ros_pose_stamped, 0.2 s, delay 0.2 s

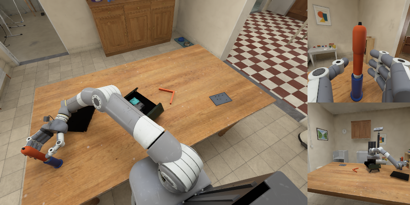R 405 533 145, -87 49 -1, 49 87 -2, 57, tips 0 -41 176, 30 39 178, 0 39 178, -30 39 178. Base. Camera 8 125 775, 56 -26 -79, -42 -91 0
pose: {position: {x: 0.4047, y: 0.5332, z: 0.1451}, orientation: {x: -0.186, y: -0.685, z: -0.173, w: 0.683}}
gripper: {position: 0.0569}
thumb: {thumb_x: 0.0000, thumb_y: -0.0411, thumb_z: 0.1758}
index: {index_x: 0.0303, index_y: 0.0391, index_z: 0.1778}
middle: {middle_x: 0.0000, middle_y: 0.0391, middle_z: 0.1784}
ring: {ring_x: -0.0303, ring_y: 0.0391, ring_z: 0.1784}
base: {forward: 0.0000, left: 0.0000, turn_left: 0.000}

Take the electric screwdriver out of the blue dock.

pose: {position: {x: 0.4014, y: 0.5323, z: 0.1440}, orientation: {x: -0.181, y: -0.681, z: -0.178, w: 0.687}}
gripper: {position: 0.0556}
thumb: {thumb_x: 0.0000, thumb_y: -0.0403, thumb_z: 0.1758}
index: {index_x: 0.0303, index_y: 0.0384, index_z: 0.1778}
middle: {middle_x: 0.0000, middle_y: 0.0390, middle_z: 0.1783}
ring: {ring_x: -0.0303, ring_y: 0.0390, ring_z: 0.1783}
base: {forward: -0.0001, left: 0.0000, turn_left: 0.000}
